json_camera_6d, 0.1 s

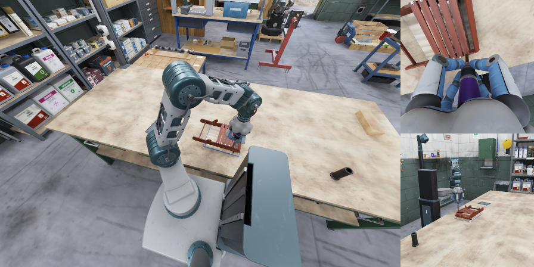R 198 23 731, 3 59 81, 21 79 -58, 21, tips 0 -20 155, 19 0 156, 0 20 155, -19 0 154. Base. Head -75 54. Camera 773, 0 -59 -81
{"arm": {"position": [0.198, 0.023, 0.731], "rotation": [0.977, -0.187, 0.104, 0.212, 0.789, -0.577], "gripper": 0.021, "thumb": [0.000, -0.020, 0.155], "index": [0.019, 0.000, 0.156], "middle": [0.000, 0.020, 0.155], "ring": [-0.019, 0.000, 0.154]}, "base": [0.000, 0.000, 0.000], "head": [-1.310, 0.942]}

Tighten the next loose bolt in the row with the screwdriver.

{"arm": {"position": [0.197, 0.023, 0.732], "rotation": [0.977, -0.185, 0.105, 0.211, 0.787, -0.580], "gripper": 0.006, "thumb": [0.000, 0.002, 0.143], "index": [-0.019, -0.001, 0.127], "middle": [0.001, -0.018, 0.128], "ring": [0.016, -0.001, 0.129]}, "base": [0.000, 0.000, 0.000], "head": [-1.309, 0.942]}
